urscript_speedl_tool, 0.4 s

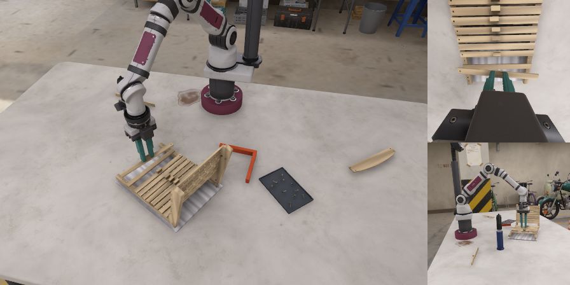R -209 679 630, 0 100 0, -72 0 -69, 17. Camera 765, 0 70 71, 100 1 0

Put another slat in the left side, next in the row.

speedl(in_tool([0.045, -0.012, 0.062, 0.00, 0.01, -0.21]), a=5)
rq_move(213)
